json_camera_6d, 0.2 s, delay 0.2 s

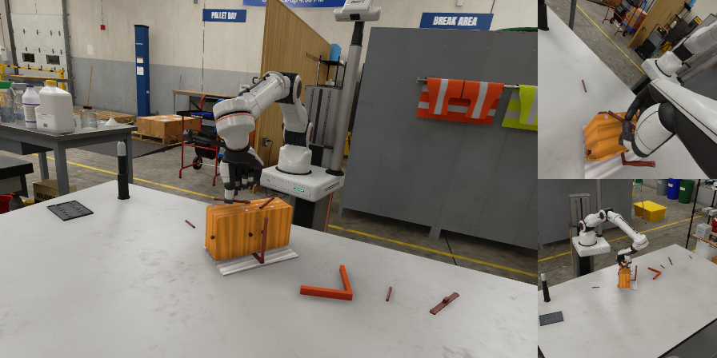R -109 67 896, -10 95 29, 12 -28 95, 0, tips 25 54 155, 26 77 157, 9 62 96, -14 58 85, -31 57 77. Base. Camera 503, 10 -95 -30
{"arm": {"position": [-0.109, 0.067, 0.896], "rotation": [-0.988, -0.127, 0.087, 0.120, -0.277, 0.953], "gripper": 0.000, "thumb": [0.025, 0.054, 0.155], "index": [0.026, 0.077, 0.157], "middle": [0.009, 0.062, 0.096], "ring": [-0.014, 0.058, 0.085], "little": [-0.031, 0.057, 0.077]}, "base": [0.000, 0.000, 0.000]}

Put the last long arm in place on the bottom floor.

{"arm": {"position": [-0.108, 0.079, 0.899], "rotation": [-0.987, -0.124, 0.099, 0.130, -0.279, 0.952], "gripper": 0.000, "thumb": [0.024, 0.057, 0.153], "index": [0.026, 0.075, 0.156], "middle": [0.009, 0.062, 0.096], "ring": [-0.015, 0.059, 0.085], "little": [-0.030, 0.057, 0.077]}, "base": [0.000, 0.000, 0.000]}
